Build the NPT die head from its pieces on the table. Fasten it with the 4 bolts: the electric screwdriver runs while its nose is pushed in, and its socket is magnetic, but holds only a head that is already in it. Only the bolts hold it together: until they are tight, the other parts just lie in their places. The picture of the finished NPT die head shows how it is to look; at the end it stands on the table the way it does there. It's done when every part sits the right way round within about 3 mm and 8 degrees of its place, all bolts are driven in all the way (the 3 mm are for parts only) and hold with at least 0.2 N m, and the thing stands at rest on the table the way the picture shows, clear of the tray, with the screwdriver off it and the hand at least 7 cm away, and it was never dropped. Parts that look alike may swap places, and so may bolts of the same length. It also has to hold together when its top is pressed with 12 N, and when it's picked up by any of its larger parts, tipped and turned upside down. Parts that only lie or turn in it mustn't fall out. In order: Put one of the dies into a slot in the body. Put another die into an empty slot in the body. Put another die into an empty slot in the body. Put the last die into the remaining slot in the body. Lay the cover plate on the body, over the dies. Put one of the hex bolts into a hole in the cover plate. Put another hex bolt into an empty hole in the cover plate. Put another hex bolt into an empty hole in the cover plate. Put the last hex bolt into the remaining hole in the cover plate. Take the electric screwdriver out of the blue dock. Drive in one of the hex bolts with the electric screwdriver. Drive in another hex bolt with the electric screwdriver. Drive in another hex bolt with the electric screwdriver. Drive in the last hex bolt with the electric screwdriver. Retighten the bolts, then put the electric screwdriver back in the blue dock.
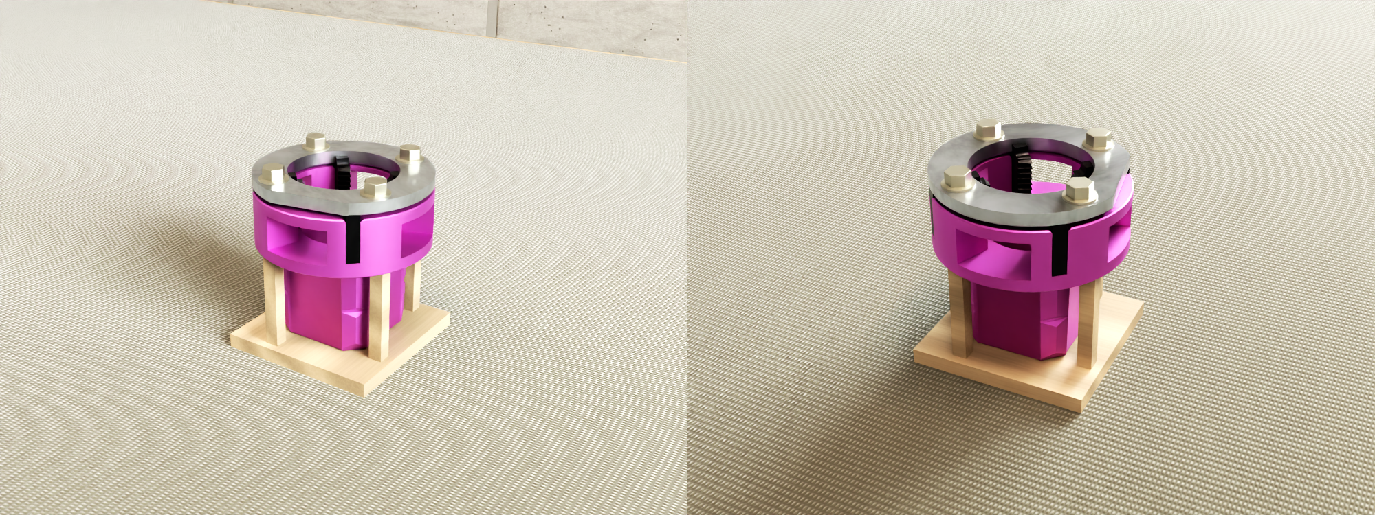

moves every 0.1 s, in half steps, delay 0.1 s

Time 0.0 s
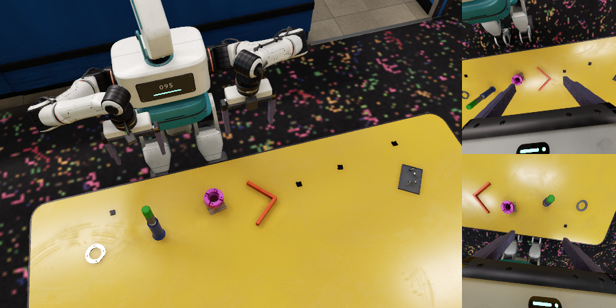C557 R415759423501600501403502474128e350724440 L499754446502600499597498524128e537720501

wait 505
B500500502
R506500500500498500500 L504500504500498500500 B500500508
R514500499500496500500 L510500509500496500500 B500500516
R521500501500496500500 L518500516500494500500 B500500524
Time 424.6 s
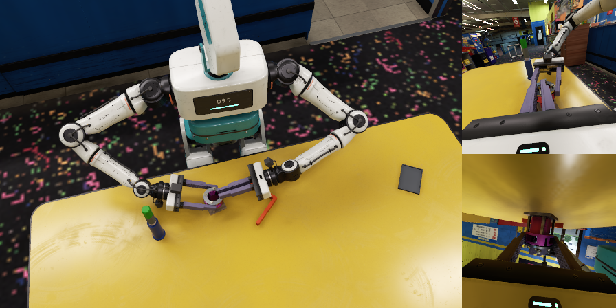C557 R470827420597522494506502600072e347775458 L470817418404520480479500598011e596796477

L501518501
L500500500500500500500
L500500500501500499500
hold
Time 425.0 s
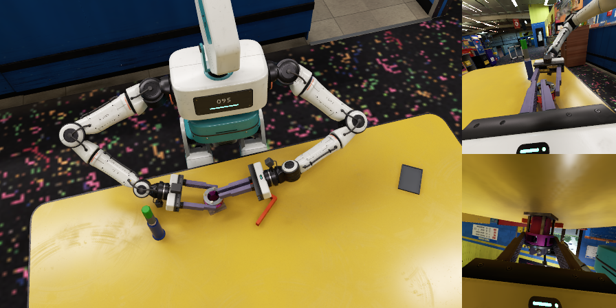C557 R470827420597522494506502600072e347775458 L470817418404519479479500598011e596797478

hold
hold
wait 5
L500502500501500499500
L501502501
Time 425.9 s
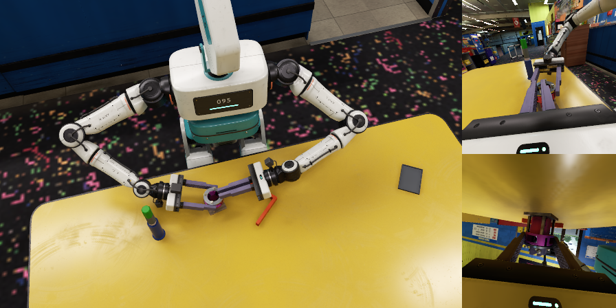C557 R470827420597522494506502600072e347775458 L470817418404520479479500598011e596796478

L501502501
L500502500
hold
L500504500
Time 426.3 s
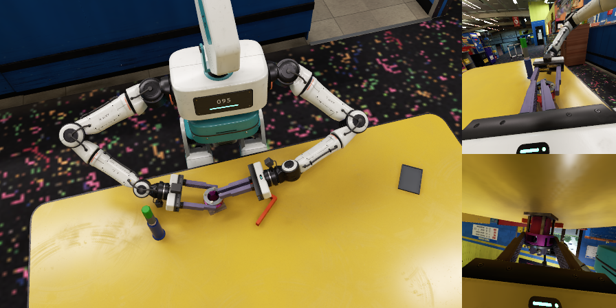C557 R470827420597522494506502600072e347775458 L470817418404520480479499598011e596796478

L500506500
L500506500
L500506500
L500506500
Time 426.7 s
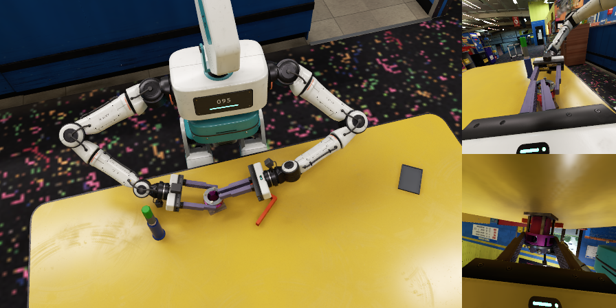C557 R470827420597522494506502600072e347775458 L470818418404520480479500598011e596797478

L500506500
hold
hold
hold
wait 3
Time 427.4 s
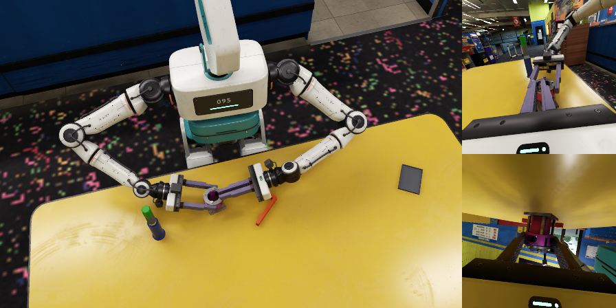C557 R470827420597522494506502600072e347775458 L470819418404520480479499598011e596797478

hold
L500500500500500500514
L500500500500500500507
hold
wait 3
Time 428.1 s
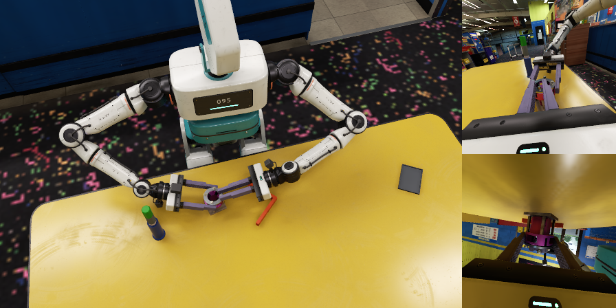C557 R470827420597522494506502600072e347775458 L470819418404520480479499598018e596797478

hold
hold
hold
hold
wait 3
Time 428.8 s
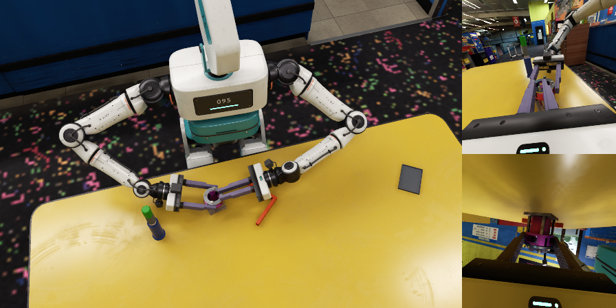C557 R470827420597522494506502600072e347775458 L470819418404520480479499598018e596797478

hold
hold
hold
hold
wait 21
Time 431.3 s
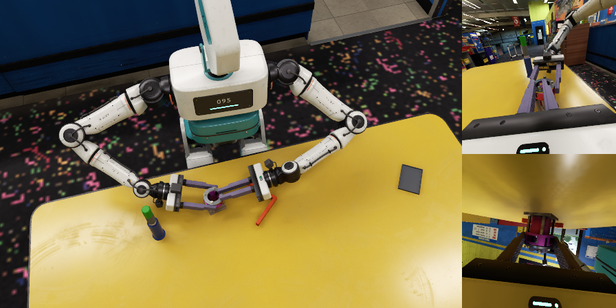C557 R470827420597522494506502600072e347775458 L470819418404520480479499598018e596797478

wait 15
R500500500500500500518
hold
hold
hold
hold
hold
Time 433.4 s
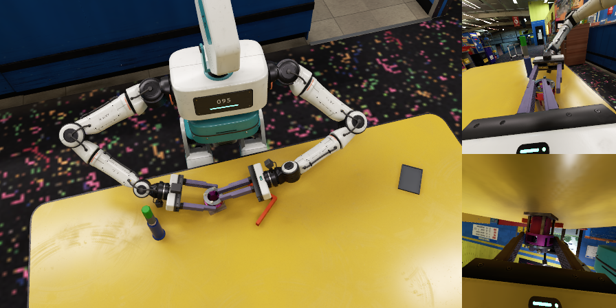C557 R470827420597522494506502600088e347775458 L470819418404520480479499598018e596797478

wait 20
R499500499 L501498501
R492498500 L509496502
R480492501 L520492505
R468486503 L530490509
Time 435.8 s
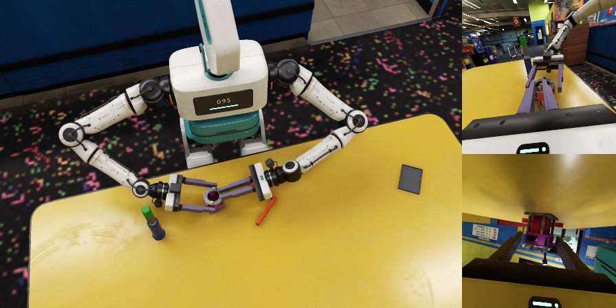C557 R468826420597522494506502600090e347775458 L471819418404520480479499598018e596797479

R456480503499500501470 L537490513501500499540
R448476504495498506500 L537498515500500497540
R444470508488494510500 L532506516500500497540
R445458509478490518500 L512516514501500499540
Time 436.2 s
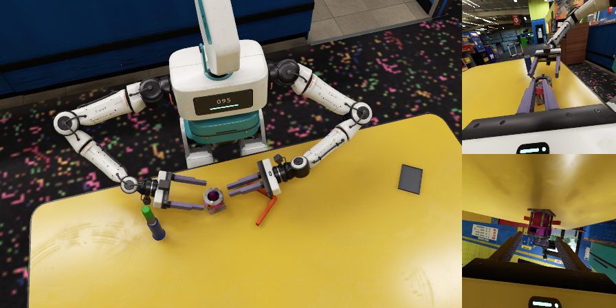C557 R458822420597525494505506600090e343770466 L479818421405522479479500598030e600794485

R449448508467486527500 L495520509501500499540
R454442506459480536500 L486520503500500497532
R455440505456476541500 L487516499
R453444503454470544500 L492508500
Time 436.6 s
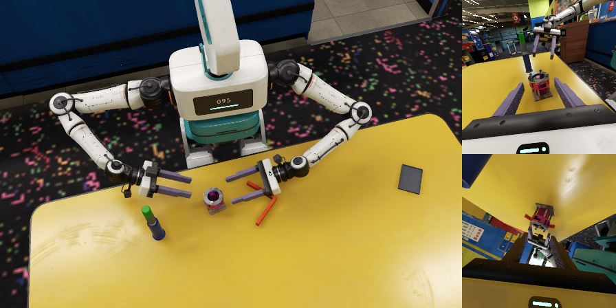C557 R447810423589545496489532594060e339763480 L478821423405523479479500598090e601795487

R453450498454466544500
R454452485459462544500 L499500499
R456450473462458544500
R457450463465454544500
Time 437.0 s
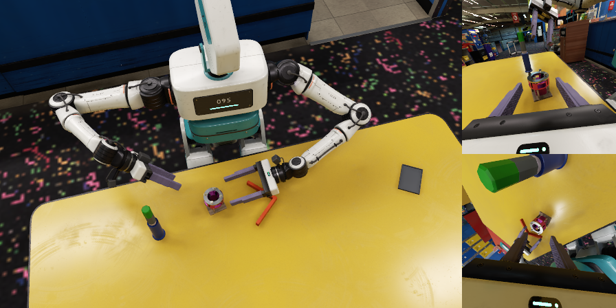C557 R436799421569572497452550572060e339762480 L477822423405523479479500598090e600796486

R459450459471452544500
R461454453473450544500e540470404
R461460448476446543500
R461462439482444543500
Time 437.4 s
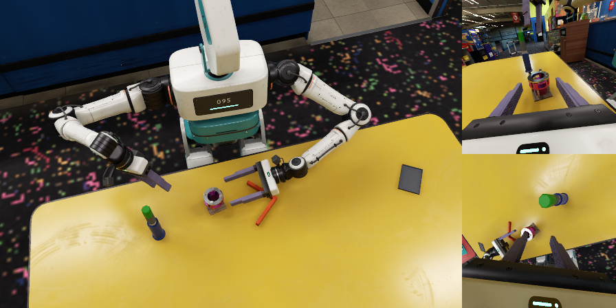C557 R426789411542591498416540537060e345758460 L477822423405523479479500598090e600796486

R463466434488444543500
R469474433490448540500e562454430
R475482439494454536500e555446453
R482492451497464527500e541454470
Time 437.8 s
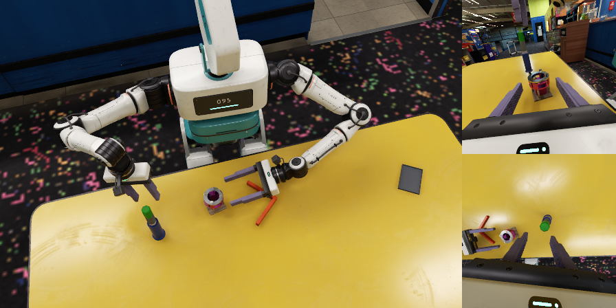C557 R417782397513599501401513498060e357749443 L478822423405523479479500598090e600796486

R490504466498476517500e525470485
R495514482499486507500
R498516493500494503500e500494503
R500514500
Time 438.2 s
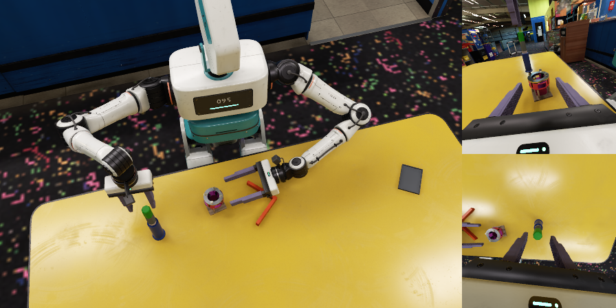C557 R414783391502600501402502482060e363743438 L477822423405523479479500598090e600796486

R501508501e496494507
R500506500
hold
hold
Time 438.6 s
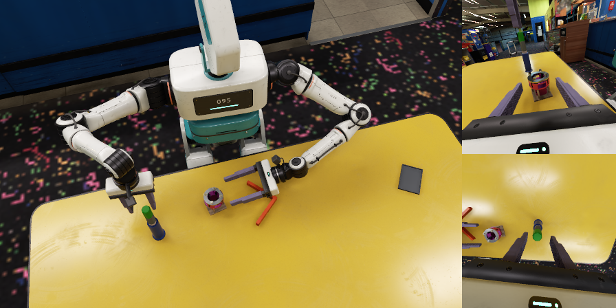C557 R414785391501600501402501482060e363742439 L477822423405523479479500598090e600796486

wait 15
L497500500
L494502500
L489502498
L483504495
L477508492
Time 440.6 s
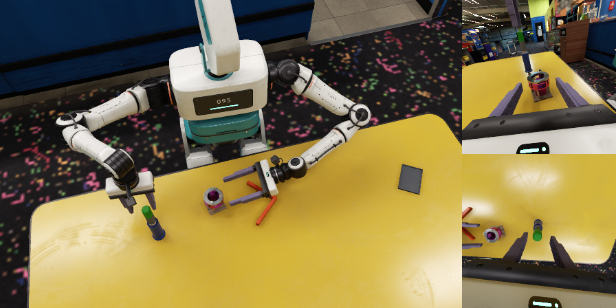C557 R414785391501600501402501482060e363742439 L476822422405523479479500598090e599796485

L473512491
L470512491
L471512493
L473510491
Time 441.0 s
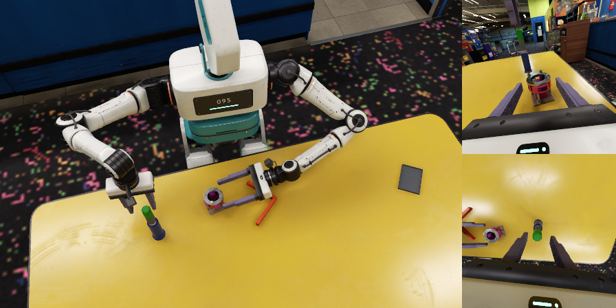C557 R414785391501600501402501482060e363742439 L470825421405523480479500598090e596798480

L474508495
L479506497
L483504495
L486502495
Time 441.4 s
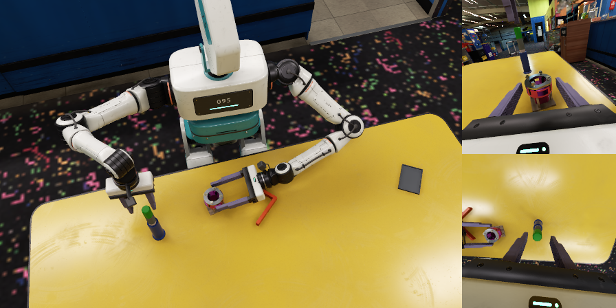C557 R414785391501600501402501482060e363742439 L464826419405523479479500598090e592800475

L490502496
L494502497
hold
L497500500
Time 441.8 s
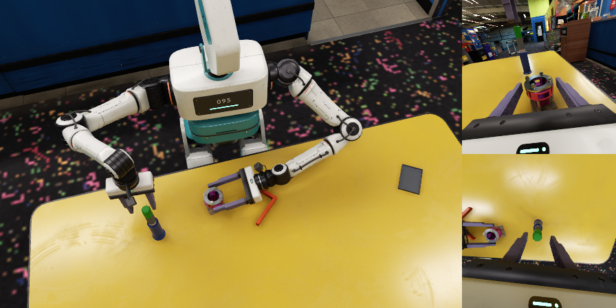C557 R414785391501600501402501482060e363742439 L462827419405523479479500598090e591800473

hold
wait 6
L500500500500500500492
hold
hold
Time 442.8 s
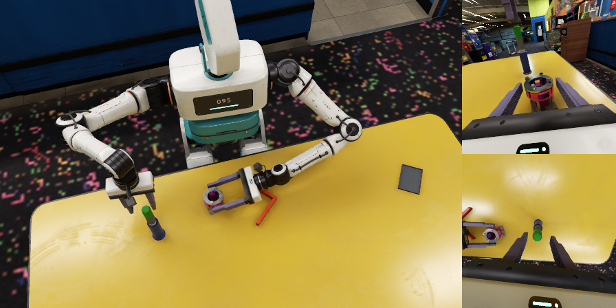C557 R414785391501600501402501482060e363742439 L462827419405523479479500598090e591800472

hold
hold
hold
L500500500500500500497
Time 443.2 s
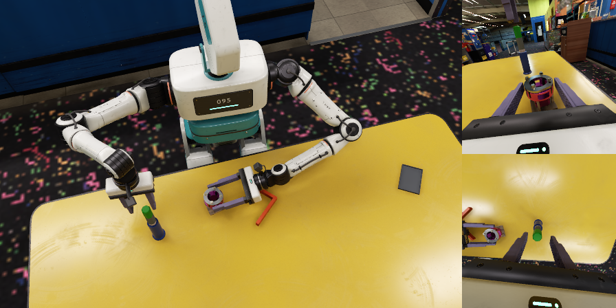C557 R414785391501600501402501482060e363742439 L462827419405523479479500598082e591800473

hold
L500500500500500500497
hold
L500500500500500500496
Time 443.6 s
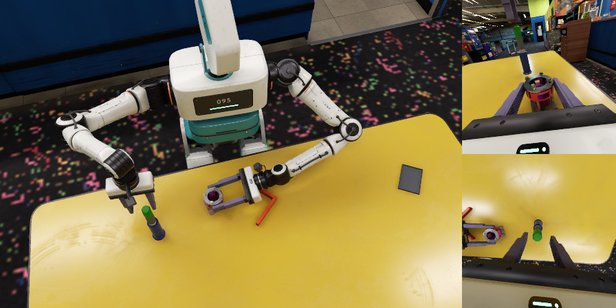C557 R414785391501600501402501482060e363742439 L462827419405523479479500598076e591800473

hold
L500500500500500500493
hold
hold
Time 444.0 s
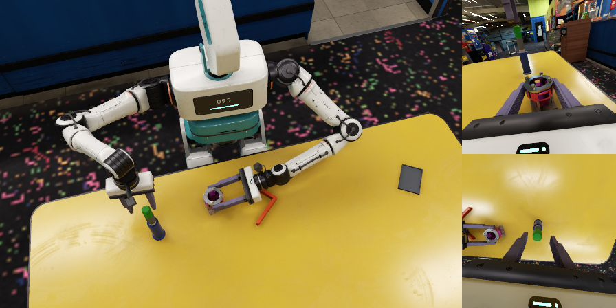C557 R414785391501600501402501482060e363742439 L462827419405523479479500598072e591800473

L500500500500500500504
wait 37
R500502500500498500483
R501504501500492500500
R501512501500484500500
R501522501500478500500
R502530504500476500500
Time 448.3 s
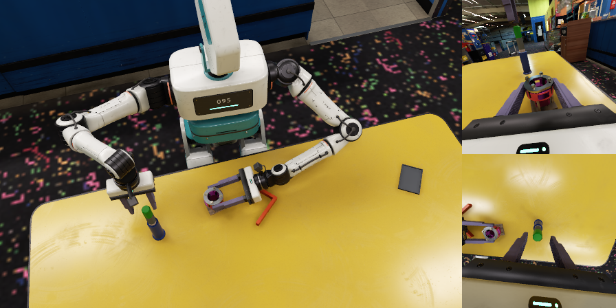C557 R414786391501600501403501476060e363742439 L462827419405523479479500598072e591800472

R502536504500480500500
R501544501500486500500
R503550500
R503552500
